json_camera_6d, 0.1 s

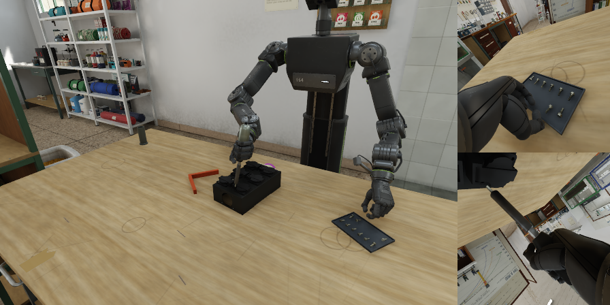R 0 10 838, -79 23 -57, 59 54 -60, 0, tips 31 55 85, 16 28 63, 5 26 63, -7 22 60, -18 22 59. L 429 195 844, -30 86 42, 5 -42 90, 4, tips 15 -28 90, 15 -52 91, 5 -37 62, -8 -34 56, -18 -33 50. Base. Camera 577, -5 -91 -42
{"right": {"position": [0.000, 0.010, 0.838], "rotation": [-0.168, 0.808, 0.564, 0.593, 0.540, -0.597], "gripper": 0.000, "thumb": [0.031, 0.055, 0.085], "index": [0.016, 0.028, 0.063], "middle": [0.005, 0.026, 0.063], "ring": [-0.007, 0.022, 0.060], "little": [-0.018, 0.022, 0.059]}, "left": {"position": [0.429, 0.195, 0.844], "rotation": [-0.954, -0.288, -0.083, 0.049, -0.424, 0.904], "gripper": 0.004, "thumb": [0.015, -0.028, 0.090], "index": [0.015, -0.052, 0.091], "middle": [0.005, -0.037, 0.062], "ring": [-0.008, -0.034, 0.056], "little": [-0.018, -0.033, 0.050]}, "base": [0.000, 0.000, 0.000]}

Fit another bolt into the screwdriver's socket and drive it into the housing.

{"right": {"position": [0.000, 0.015, 0.840], "rotation": [-0.166, 0.807, 0.567, 0.594, 0.541, -0.596], "gripper": 0.000, "thumb": [0.029, 0.059, 0.083], "index": [0.019, 0.037, 0.046], "middle": [0.005, 0.038, 0.046], "ring": [-0.008, 0.036, 0.043], "little": [-0.019, 0.033, 0.038]}, "left": {"position": [0.429, 0.195, 0.844], "rotation": [-0.954, -0.288, -0.083, 0.049, -0.424, 0.905], "gripper": 0.004, "thumb": [0.016, -0.028, 0.090], "index": [0.015, -0.051, 0.091], "middle": [0.005, -0.037, 0.062], "ring": [-0.008, -0.034, 0.055], "little": [-0.018, -0.033, 0.050]}, "base": [0.000, 0.000, 0.000]}
